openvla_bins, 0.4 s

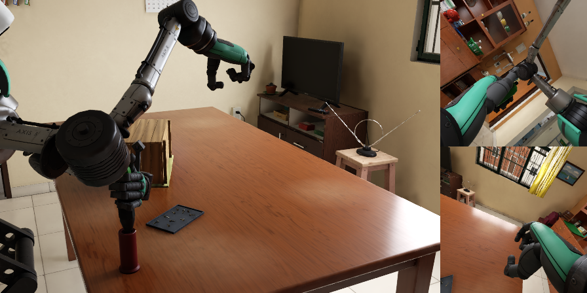R 26 -136 1031, 9 80 59, 92 -29 26, 20, tips 17 22 106, 17 71 107, 6 44 74, -10 40 66, -21 39 59. L -248 75 947, -64 -4 -76, -77 5 64, 0, tips 66 -95 79, 22 -49 92, 6 -39 83, -11 -40 82, -30 -50 80. Base. Camera 582, 0 -95 -30

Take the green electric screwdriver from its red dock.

128 128 128 128 128 128 53 128 128 128 128 128 128 128 128 128 128 128 128 128 128 128 128 128 128 128 128 128 0 128 128 128 128 128 128 128 129 127 128 128 128 128 128 128 128 128 128
